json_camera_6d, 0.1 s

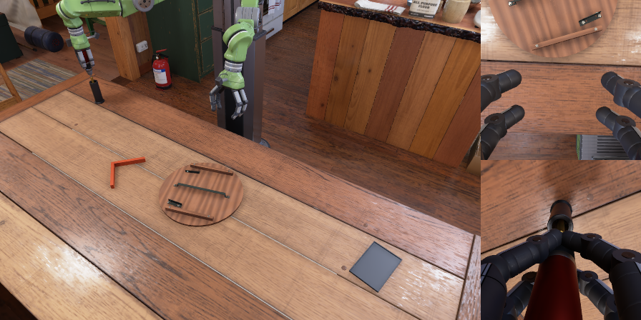R -709 -441 1593, 0 73 69, 57 57 -60, 0, tips 20 -5 145, 18 7 145, -18 6 145, -18 -9 145. L -50 -178 1242, -16 87 47, -83 -38 40, 70, tips 19 43 145, 18 -43 145, -18 -43 145, -18 43 146. Base. Camera 1710, 0 -74 -68
{"right": {"position": [-0.709, -0.441, 1.593], "rotation": [0.822, -0.389, 0.416, 0.569, 0.566, -0.597], "gripper": 0.000, "thumb": [0.020, -0.005, 0.145], "index": [0.018, 0.007, 0.145], "middle": [-0.018, 0.006, 0.145], "ring": [-0.018, -0.009, 0.145]}, "left": {"position": [-0.050, -0.178, 1.242], "rotation": [-0.527, 0.327, -0.784, -0.834, -0.375, 0.404], "gripper": 0.070, "thumb": [0.019, 0.043, 0.145], "index": [0.018, -0.043, 0.145], "middle": [-0.018, -0.043, 0.145], "ring": [-0.018, 0.043, 0.146]}, "base": [0.000, 0.000, 0.000]}

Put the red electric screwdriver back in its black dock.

{"right": {"position": [-0.708, -0.423, 1.610], "rotation": [0.822, -0.386, 0.419, 0.570, 0.566, -0.596], "gripper": 0.000, "thumb": [0.018, 0.003, 0.141], "index": [0.018, -0.007, 0.139], "middle": [-0.018, -0.005, 0.139], "ring": [-0.018, 0.003, 0.139]}, "left": {"position": [-0.050, -0.178, 1.242], "rotation": [-0.527, 0.327, -0.785, -0.834, -0.376, 0.404], "gripper": 0.070, "thumb": [0.019, 0.043, 0.146], "index": [0.018, -0.043, 0.146], "middle": [-0.018, -0.043, 0.145], "ring": [-0.018, 0.043, 0.146]}, "base": [0.000, 0.000, 0.000]}
